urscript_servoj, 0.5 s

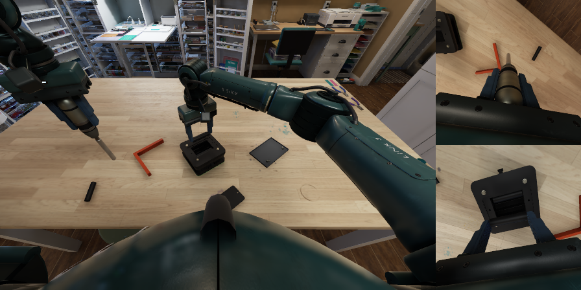R joints 82 -2 -81 64 -102 95 -149, 503 63 893, 0 0 -100, -55 83 0, 66. L joints 104 69 -83 112 -77 107 -114, 392 320 1038, 0 0 -100, -34 94 0, 33. Torso joints 346. Base. Head 0 48. Camera 108 1 1272, 67 0 -74, 0 -100 0
servoj([1.4275, -0.0291, -1.4092, 1.1219, -1.7723, 1.6546, -2.6005]) # right
rq_move(101) # right
servoj([1.8209, 1.1964, -1.4504, 1.9507, -1.3448, 1.8610, -1.9975]) # left
rq_move(179) # left
set_torso([0.346])
set_base([0.000, 0.000, 0.0000])
set_head([0.0017, 0.8390])

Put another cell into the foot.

servoj([1.3933, -0.0611, -1.4388, 1.0592, -1.7954, 1.6082, -2.6469]) # right
rq_move(125) # right
servoj([1.8219, 1.1962, -1.4492, 1.9497, -1.3426, 1.8624, -1.9974]) # left
rq_move(255) # left
set_base([0.000, 0.000, 0.0001])
